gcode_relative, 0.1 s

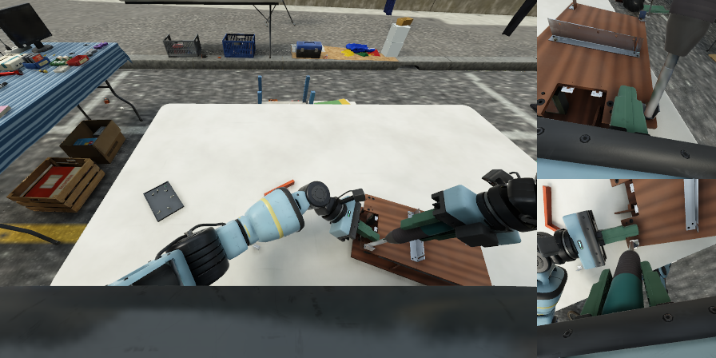R 322 -305 230, 17 32 -93, -37 -86 -36, 37. L 361 -286 94, -37 -84 -41, -91 41 -2, 0. Base. Camera 156 7 609, 62 0 -78, 0 -100 1

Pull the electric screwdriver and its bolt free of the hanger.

T1 G91 G1 X-1.1 Y-1.3 Z-0.1 A0.6 B-0.6 C0.2 S0.4
T2 G91 G1 X0.0 Y0.0 Z0.0 A0.0 B0.0 C0.0 S0.1
